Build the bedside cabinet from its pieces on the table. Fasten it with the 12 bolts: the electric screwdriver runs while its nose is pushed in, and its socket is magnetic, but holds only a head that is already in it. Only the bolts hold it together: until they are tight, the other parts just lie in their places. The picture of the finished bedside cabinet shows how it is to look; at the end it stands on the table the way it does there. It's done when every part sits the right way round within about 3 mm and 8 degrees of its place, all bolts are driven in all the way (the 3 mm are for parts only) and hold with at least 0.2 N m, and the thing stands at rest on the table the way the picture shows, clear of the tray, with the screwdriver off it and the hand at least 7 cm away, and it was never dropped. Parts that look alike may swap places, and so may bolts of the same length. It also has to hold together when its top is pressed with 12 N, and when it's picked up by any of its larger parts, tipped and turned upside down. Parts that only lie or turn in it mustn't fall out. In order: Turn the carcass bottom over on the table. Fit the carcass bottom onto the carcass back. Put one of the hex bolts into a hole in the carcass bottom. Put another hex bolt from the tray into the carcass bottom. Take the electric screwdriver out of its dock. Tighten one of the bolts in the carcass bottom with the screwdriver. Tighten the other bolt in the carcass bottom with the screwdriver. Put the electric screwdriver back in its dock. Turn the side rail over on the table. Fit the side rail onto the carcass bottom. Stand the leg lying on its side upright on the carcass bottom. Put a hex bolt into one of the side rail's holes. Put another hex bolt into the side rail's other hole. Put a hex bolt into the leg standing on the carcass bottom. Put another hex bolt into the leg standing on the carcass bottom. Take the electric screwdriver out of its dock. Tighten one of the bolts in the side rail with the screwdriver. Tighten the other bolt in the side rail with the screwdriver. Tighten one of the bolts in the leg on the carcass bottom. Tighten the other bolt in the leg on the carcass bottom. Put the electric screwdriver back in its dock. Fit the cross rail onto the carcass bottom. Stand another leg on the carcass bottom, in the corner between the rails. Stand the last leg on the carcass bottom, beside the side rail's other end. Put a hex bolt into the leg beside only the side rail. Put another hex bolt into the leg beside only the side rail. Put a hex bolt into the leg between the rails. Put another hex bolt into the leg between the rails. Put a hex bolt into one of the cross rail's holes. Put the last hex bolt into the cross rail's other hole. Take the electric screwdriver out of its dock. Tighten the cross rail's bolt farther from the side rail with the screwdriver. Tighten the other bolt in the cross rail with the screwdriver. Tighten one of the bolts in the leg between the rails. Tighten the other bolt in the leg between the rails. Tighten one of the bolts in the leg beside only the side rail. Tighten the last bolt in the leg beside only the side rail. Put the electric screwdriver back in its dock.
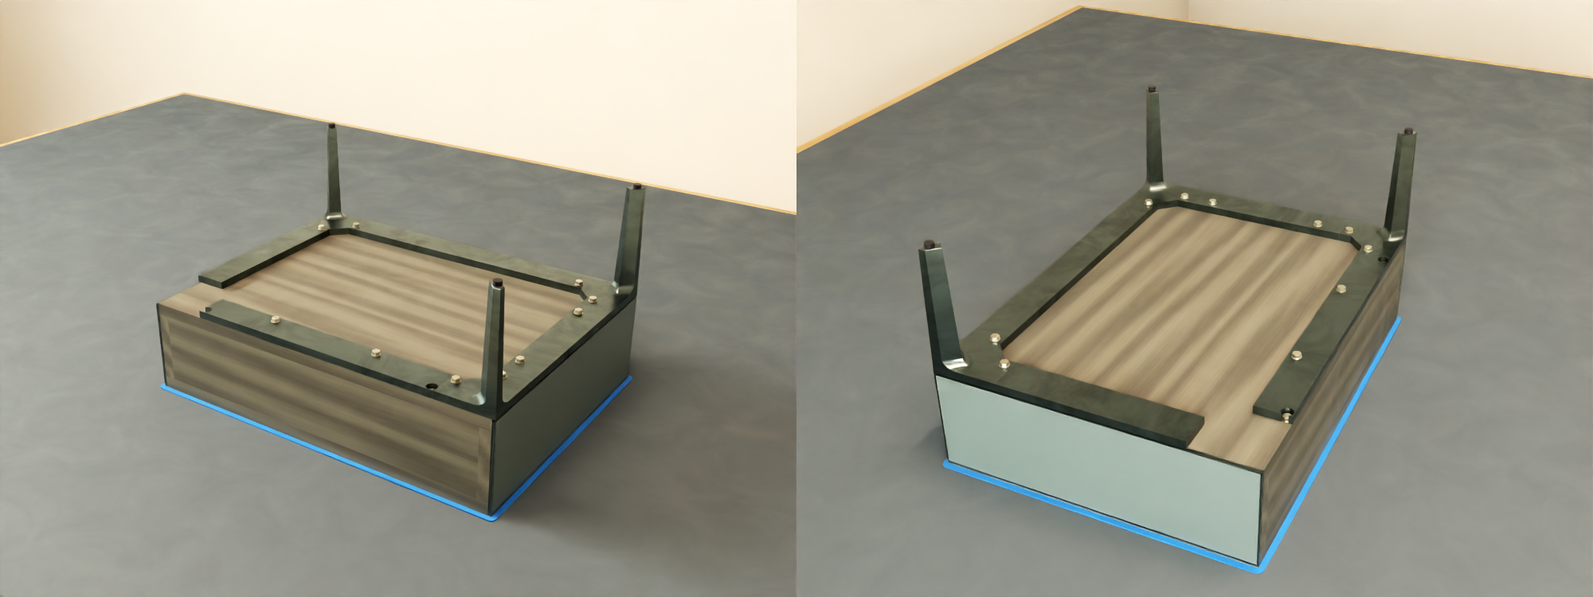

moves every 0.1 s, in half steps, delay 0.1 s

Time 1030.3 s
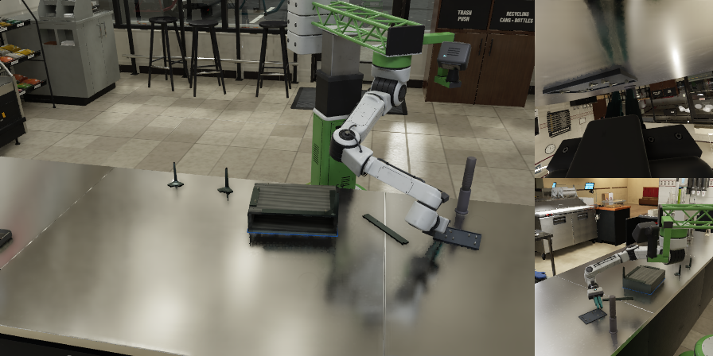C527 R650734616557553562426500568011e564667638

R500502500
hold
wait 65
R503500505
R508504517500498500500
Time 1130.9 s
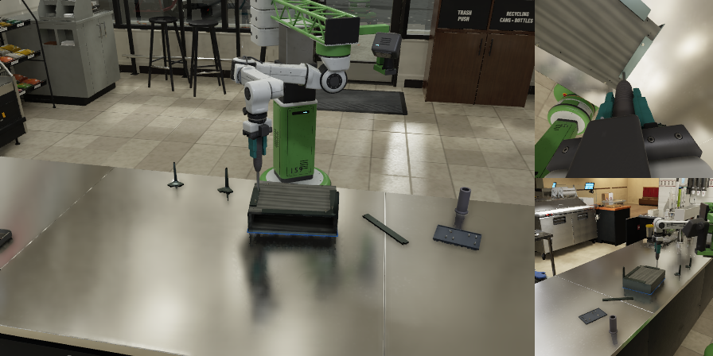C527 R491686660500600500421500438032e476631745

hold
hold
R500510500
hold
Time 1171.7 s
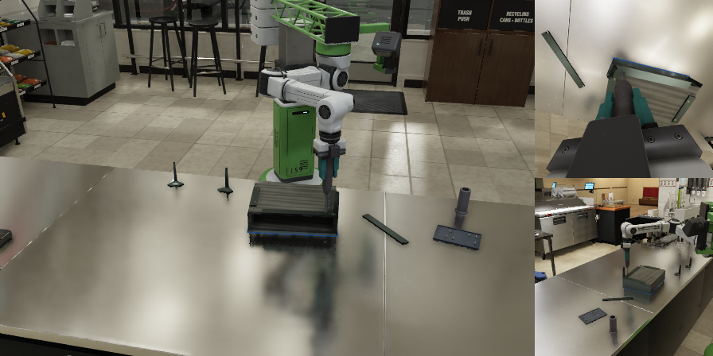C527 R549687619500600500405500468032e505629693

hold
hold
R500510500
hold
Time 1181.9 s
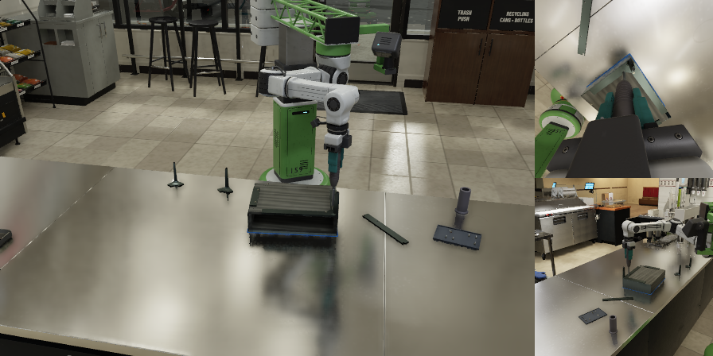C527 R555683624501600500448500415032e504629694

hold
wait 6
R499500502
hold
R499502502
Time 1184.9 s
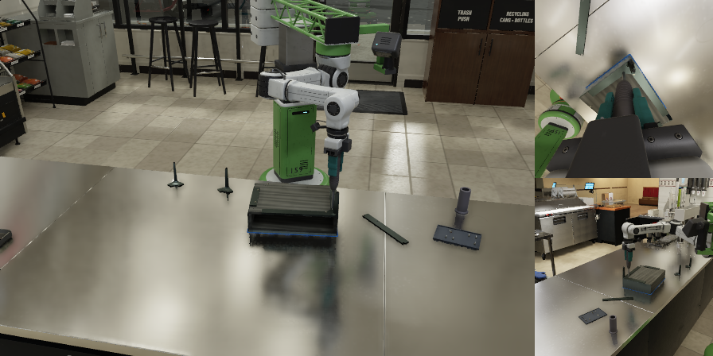C527 R555686624500600500448500415032e504631693

hold
hold
hold
hold
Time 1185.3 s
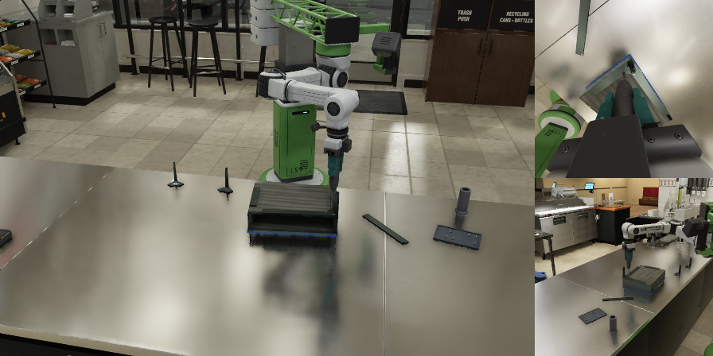C527 R555686624500600500448500415032e504631693

R500512500
hold
R499510502
hold
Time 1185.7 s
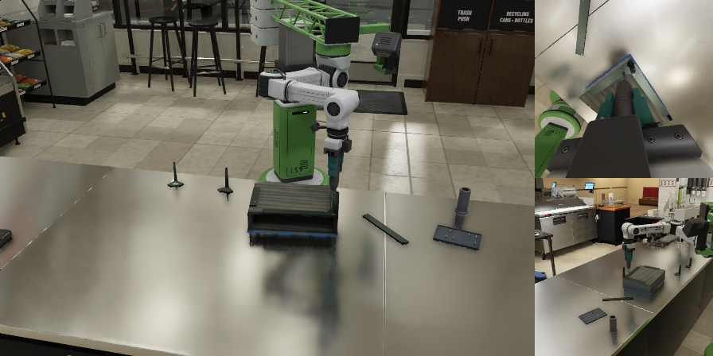C527 R555686624500600500448500415032e504631693

hold
R502510501
R501510502e499498502
R501512502
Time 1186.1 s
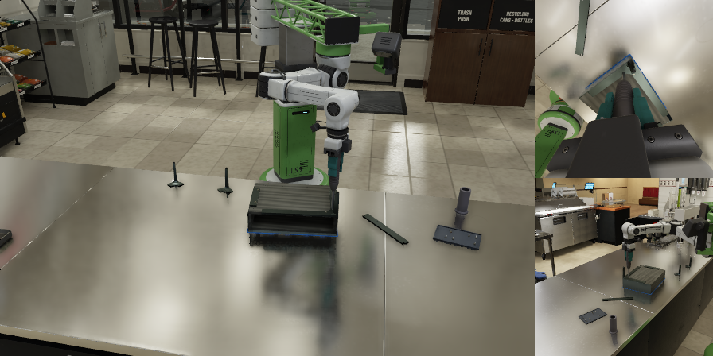C527 R555687624500600500448500415032e504631693

R499512502
hold
R500512500500500500500
hold
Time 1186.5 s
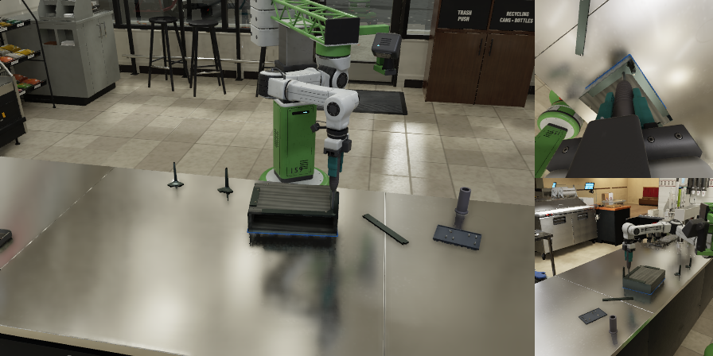C527 R555687624500600499448500415032e504630694

hold
R500512500
hold
R500512500
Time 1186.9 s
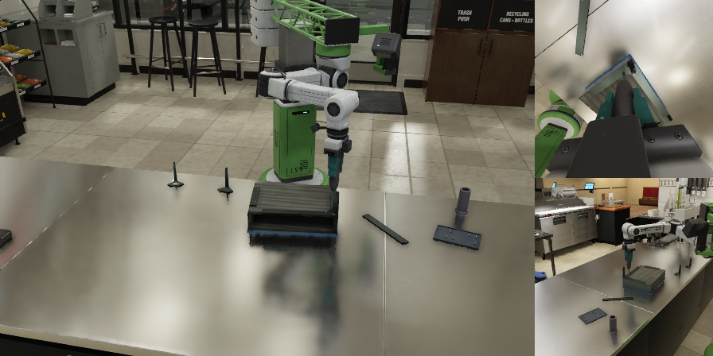C527 R555687624500600500448500415032e504630694

hold
hold
hold
hold
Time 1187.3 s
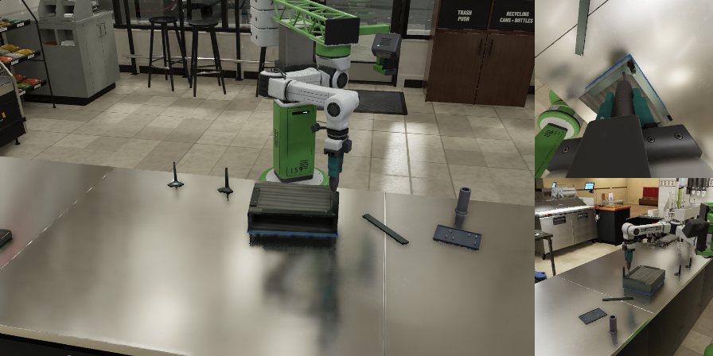C527 R555687624500600500448500415032e504630694

R498512499
hold
R498512501
hold
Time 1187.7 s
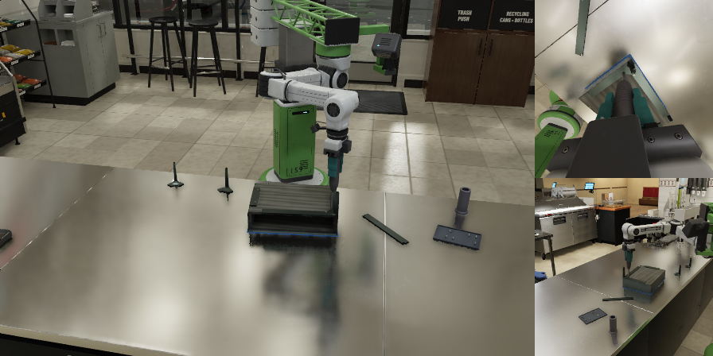C527 R555687624500600500448500415032e504631694

R499514502
hold
R499512502
hold
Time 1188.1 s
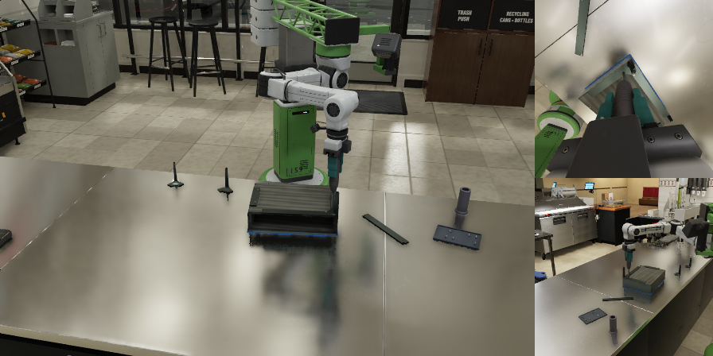C527 R555687624500600499448500415032e504631694

hold
hold
hold
hold
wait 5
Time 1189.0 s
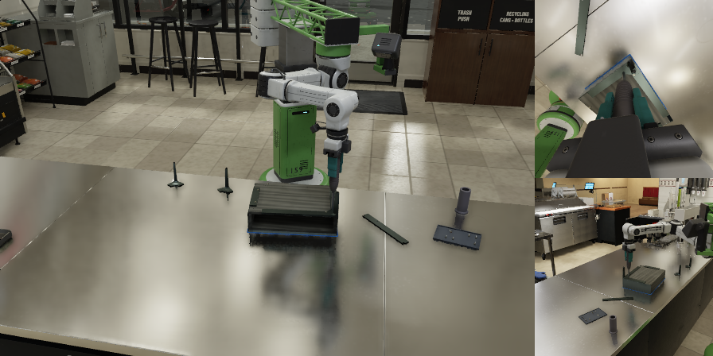C527 R555687624501600499448500415032e503631694

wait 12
R499506502
R500488500
R508470502
R531464508500496500500
R557464513500490500500
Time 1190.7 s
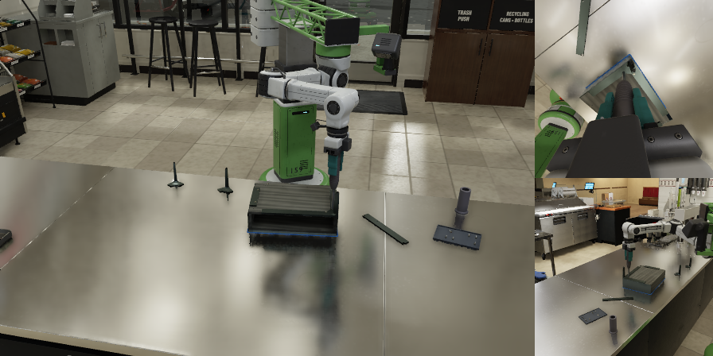C527 R556685625500600499448500415032e504630694

R584480518500486500500e534482474
R601492523500484500500
R609494527500482500500e549490464
R611494528500482500500
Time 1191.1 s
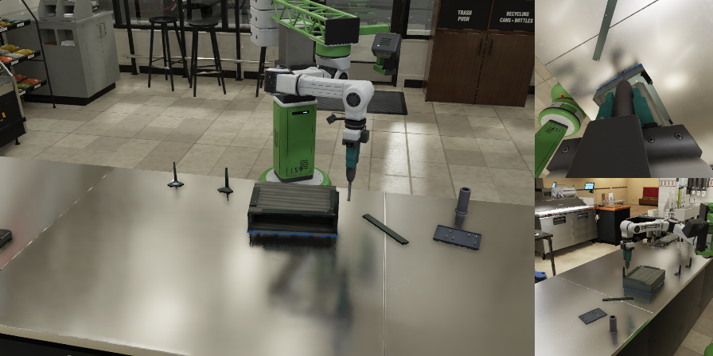C527 R573680628500600499456499410032e511626689

R611496526500484500500
R608498523500484500500e566496464
R604496522500482500500
R601494523501482498500e568494469
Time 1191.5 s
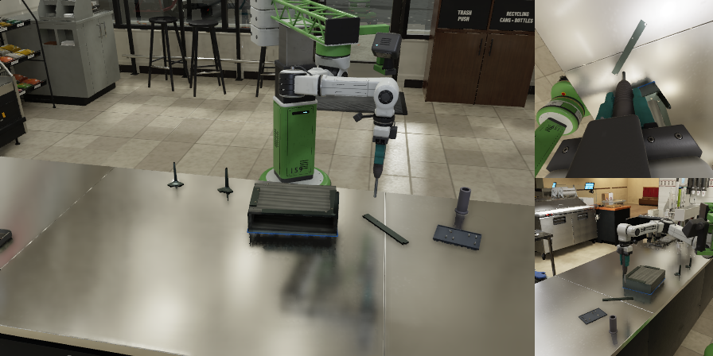C527 R597680634500600499468499405032e524625680

R600494523501484498500
R600494521500484500500
R604496520500484500500e583498475
R606494520500484500500
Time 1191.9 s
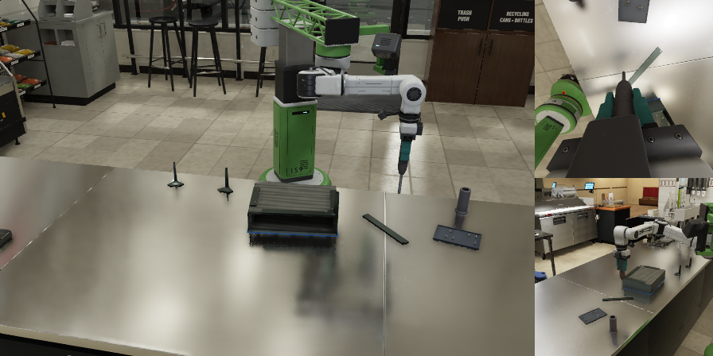C527 R619679639500600500481500402032e540625674

R605492526500482500500
R604492530498482499500e588496488
R604494530498484499500
R604496528501484498500e594500498
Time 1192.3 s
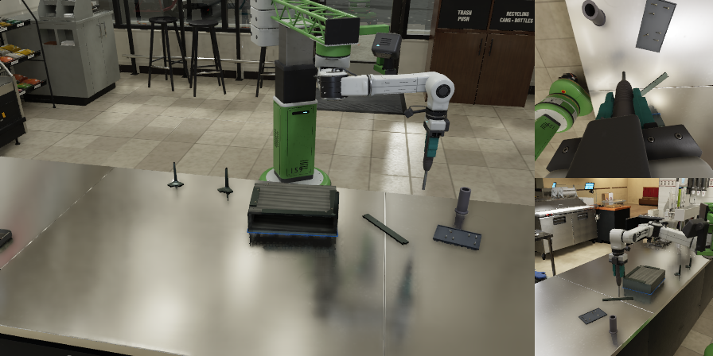C527 R642678644500600500494500400032e560625670

R605496526501482498500
R605492526498482499500
R603492524498484499500e601500517
R592496521500486500500
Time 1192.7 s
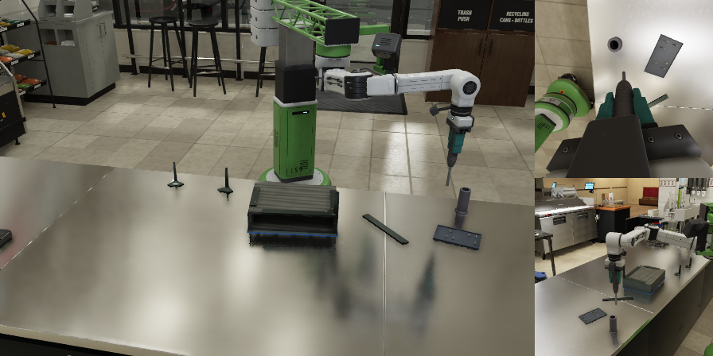C527 R665677650500600500507500400032e581626670

R568498516500490500500
R545502510500494500500
R519506505
R504508501
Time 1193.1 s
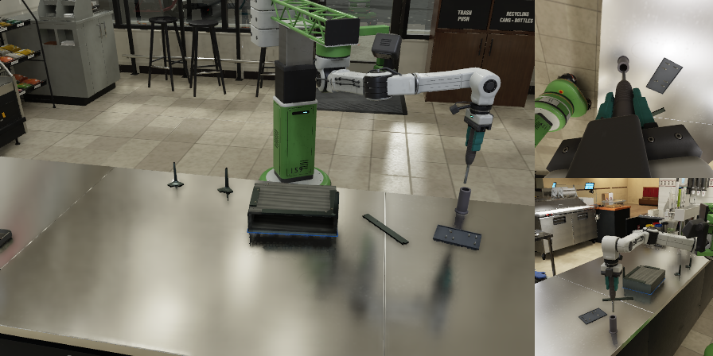C527 R680678654500600500514500401032e597627674

R498504499
hold
hold
hold
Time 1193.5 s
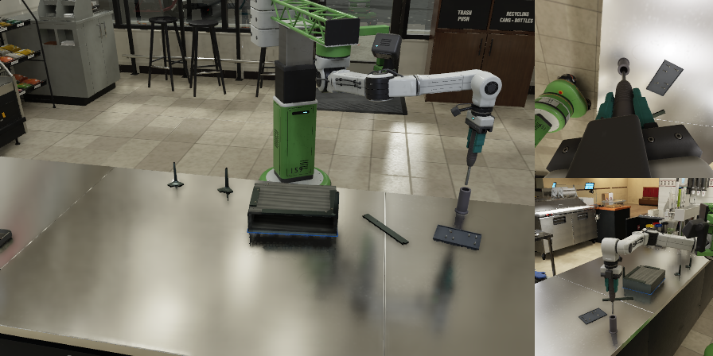C527 R681679654500600500515500401032e598628674

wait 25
R502500501
R501512502e499500498
R501526502
R500538500
R501550498
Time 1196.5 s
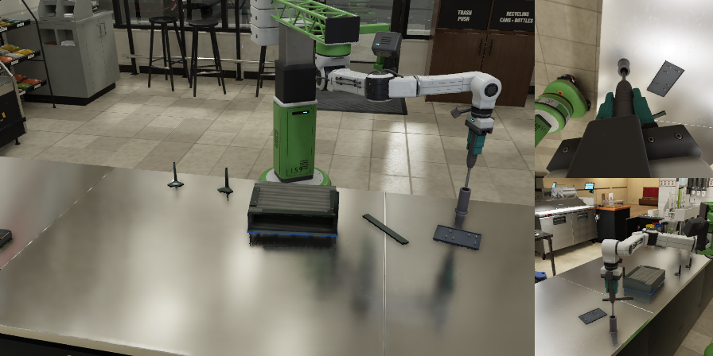C527 R681682654500600500515500401032e598628674

R501552498499500498500
R501554498e497526497
R501552498
R502544501
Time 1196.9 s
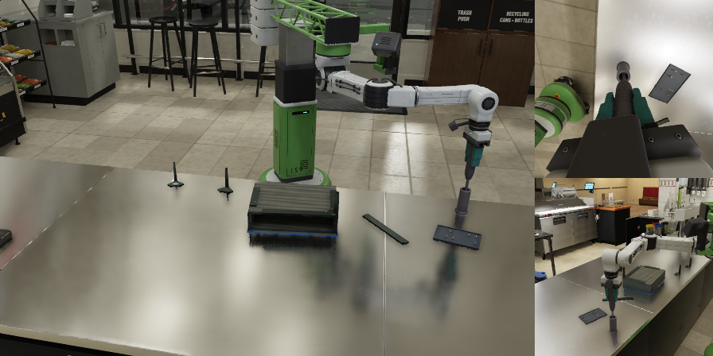C527 R682694654501600499515499401032e597635673

R499532502
R499524502
R498518501
R498514501
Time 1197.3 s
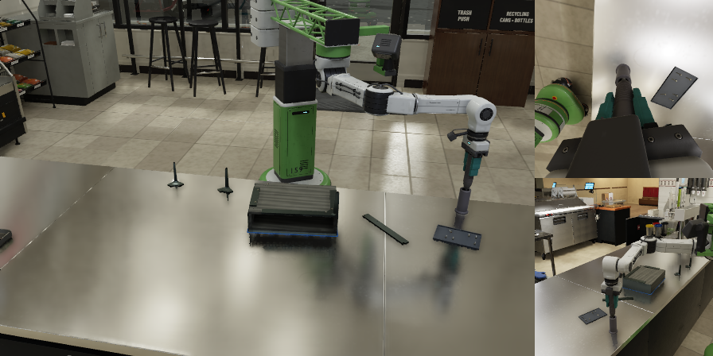C527 R682703654501600499515499401032e597640673

R498512501
R499510502
R500506500
hold
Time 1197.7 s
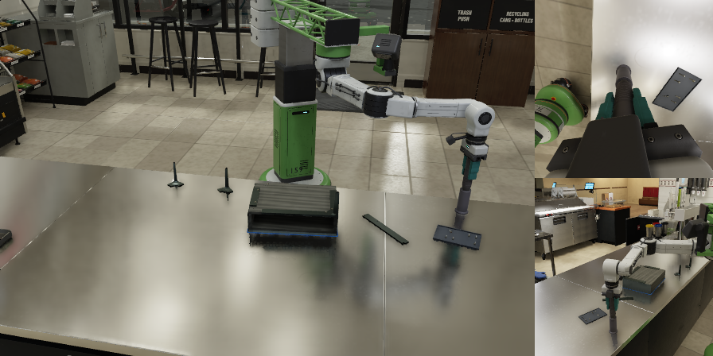C527 R681706654501600499515499401032e597642673

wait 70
R500500500500500500524
R500502500
hold
hold
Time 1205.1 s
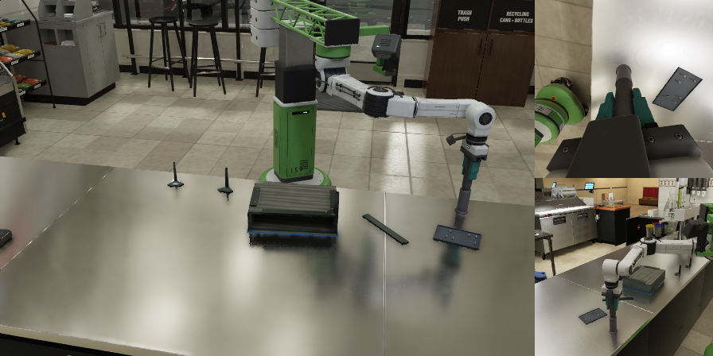C527 R681706654500600500515500401033e597642673

hold
hold
hold
R502488501
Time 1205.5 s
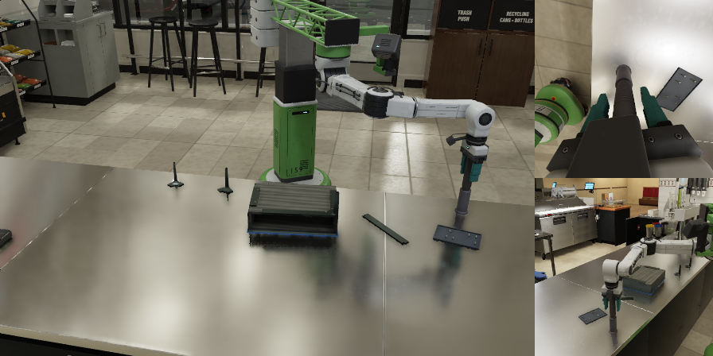C527 R681706654500600500515499401056e597642673

R501472502e500478500
R499450502
R498434499
R498428499
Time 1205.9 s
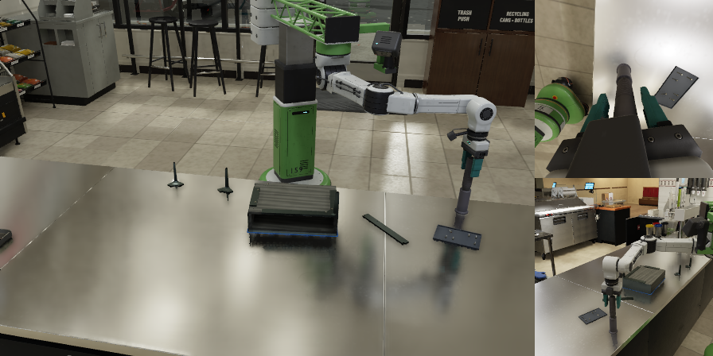C527 R682700654501600499515499401056e597638673

R499420498e500456506
R485442494500506500500
R465476491500514500500
R443510481500524500500
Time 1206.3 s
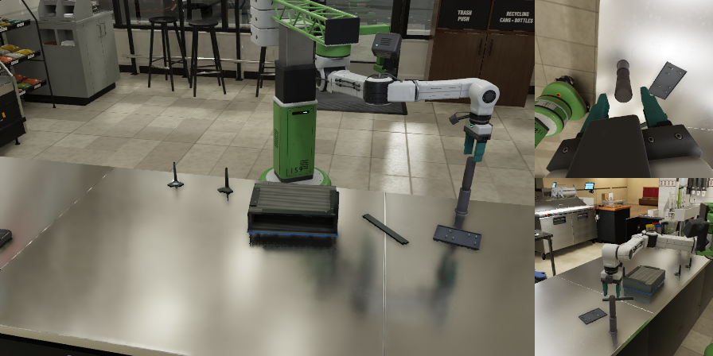C527 R680686653501600499513499401056e596630673

R427536472500532500503e430510481
R416550467502538501500
R412550466502538501500
R411548468500538500500e420520491
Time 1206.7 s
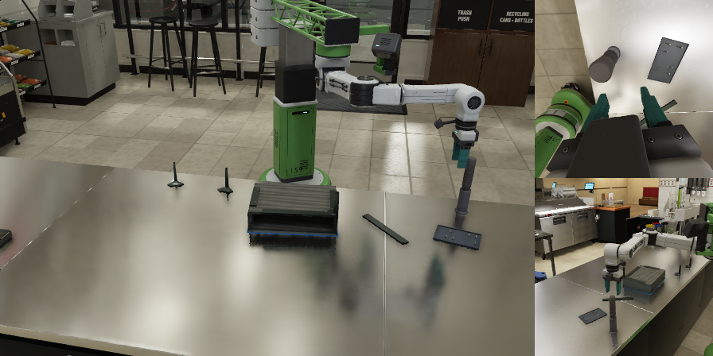C527 R665692648500600499490499400056e582632669

R411546470500538500495
R413546470500538500500
R416546467500538500494e430518500
R414548465500538500504
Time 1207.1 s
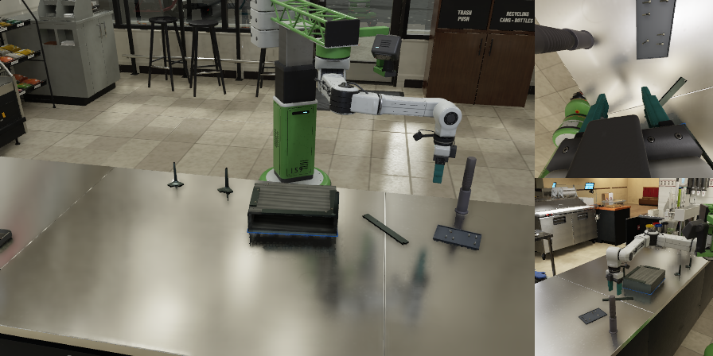C527 R646702641500600499462500407059e564637668

R410548463500538500500
R407552467500538500500e433524511
R411548468500538500500
R413546470500538500500
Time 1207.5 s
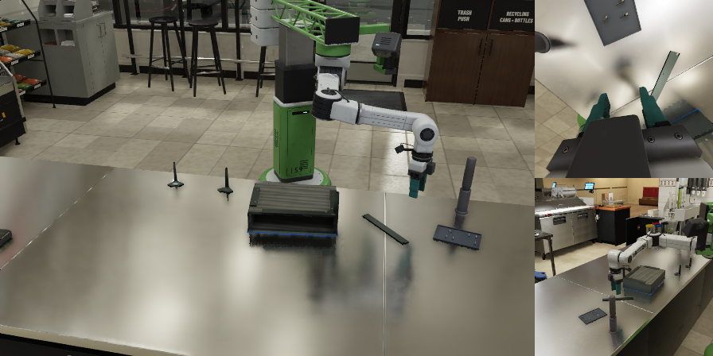C527 R627713633500600499437500422053e549642669

R413544470500538500500e444522516
R419548472500536500500
R434548474500530500500
R455550482499520502500
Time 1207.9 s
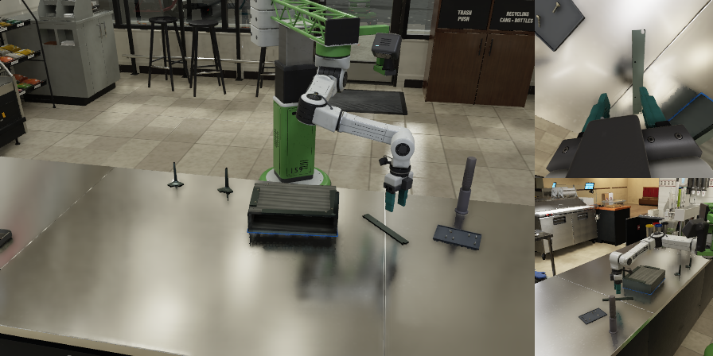C527 R608723626501600500418500443053e537648673

R479544492499510502500e495520503
R494534498
R500522500
R500510500
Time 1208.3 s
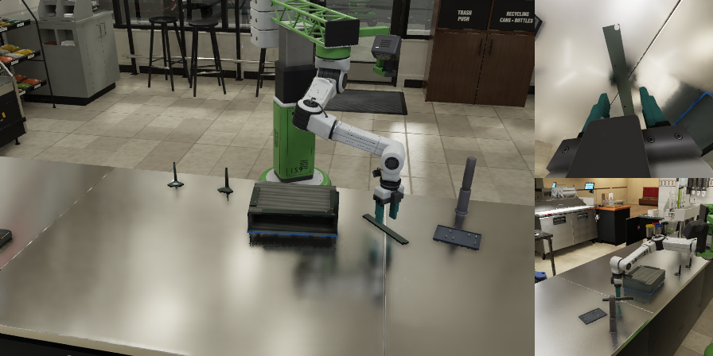C527 R602733624500600500413500451053e535653674

hold
R500500500
hold
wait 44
R500504500500500500490
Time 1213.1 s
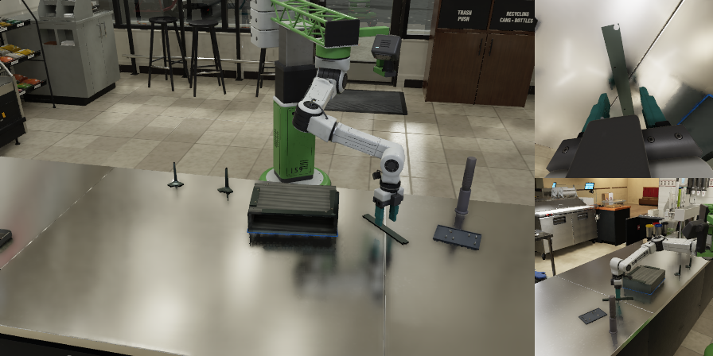C527 R602735624500600500413499451053e535654674

R500518500
R500528500501502498487
R500526500
R500520500
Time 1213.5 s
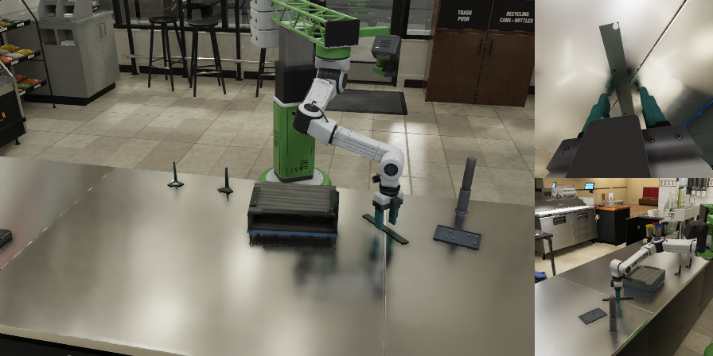C527 R602739624500600500412500452052e536656674

R502514501
R500508500
R500504500
hold
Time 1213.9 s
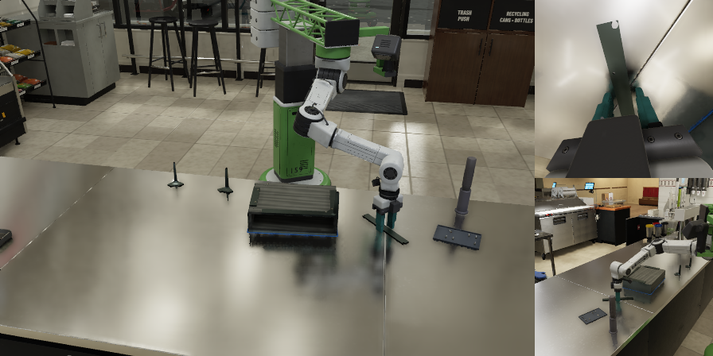C527 R602742624500600500412500452040e536659674

hold
R500500500500500500460
hold
hold
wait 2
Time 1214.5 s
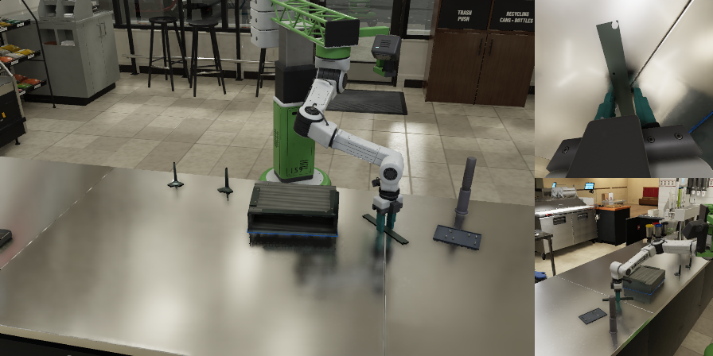C527 R602742624500600500412500452030e536659674

hold
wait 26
R500496500
R498482501
R495462503
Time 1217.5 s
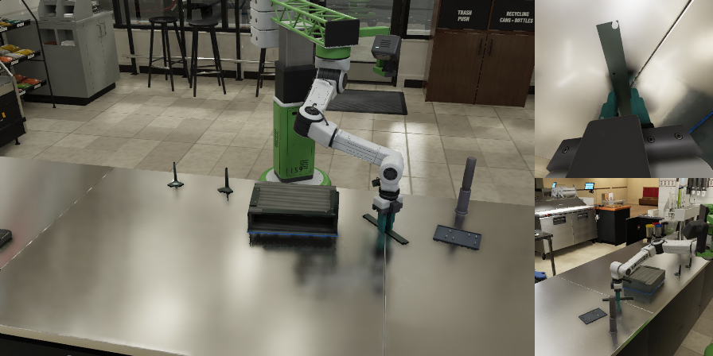C527 R602742624500600500412500452025e536659674

R485442508500510500500e476460504
R475426514500522500500
R464414519500530500500
R454408523500534500500e449444521
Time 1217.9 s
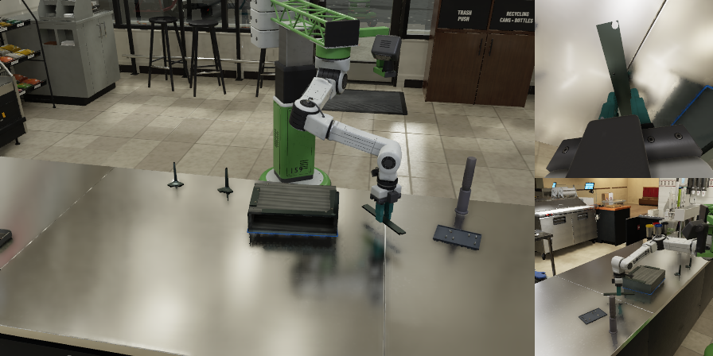C527 R599730625500600499409500459025e531652675

R454406525502538501500
R456406525502538501500
R456408523502538501500e457440530
R453406522500538500500
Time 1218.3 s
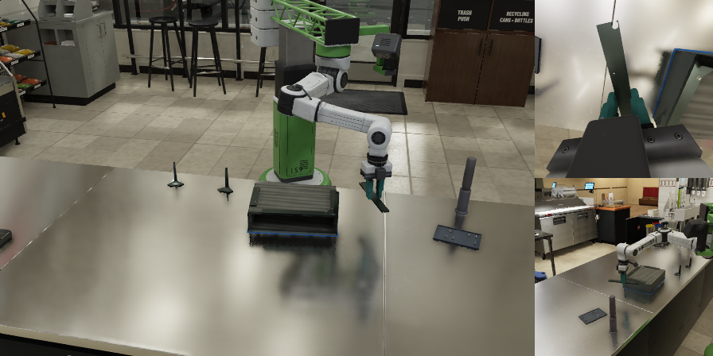C527 R590710630500600499401500485025e520640681

R452418524500542500500
R449434528502546501500
R444456532502550501500e457462544
R436474537500554500500
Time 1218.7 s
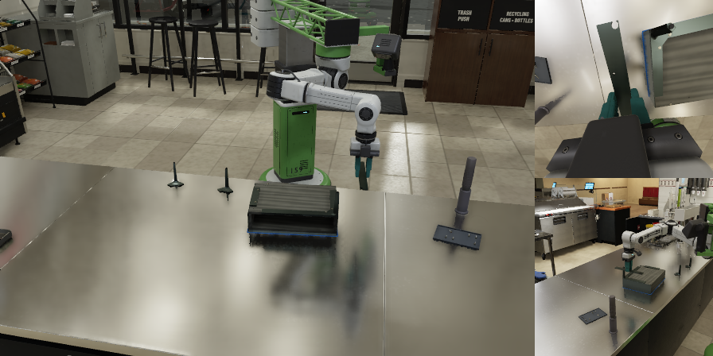C527 R579693636500600499401500516025e511629688

R429488539500558500500
R425496540502560501500e447482560
R425500542502560499500
R425500542500560500500
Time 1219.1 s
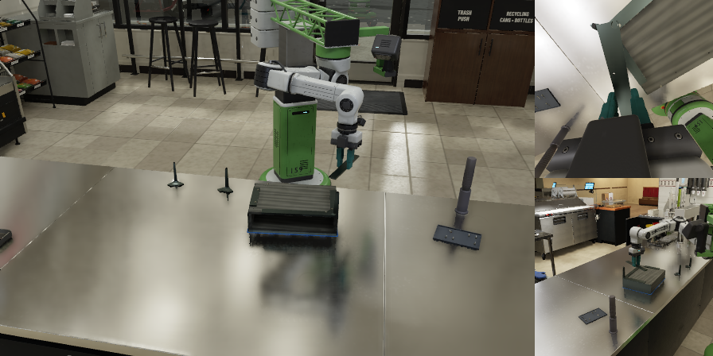C527 R564690644500600500417500556025e499623701

R426508538500560500500e457488567
R426516536500560500500
R428532537500558500500
R430550537500556500500
